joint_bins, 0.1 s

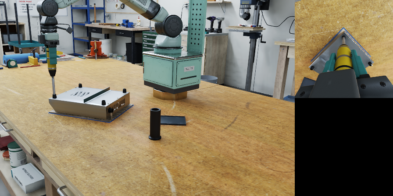R joints 14 53 11 64 -9 63 1, 614 -120 999, 1 0 -100, -7 -100 0, 36. Camera 1094 1133 1217, -61 -74 -29, -78 63 1

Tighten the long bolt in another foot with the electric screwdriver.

128 128 128 128 128 128 128 71
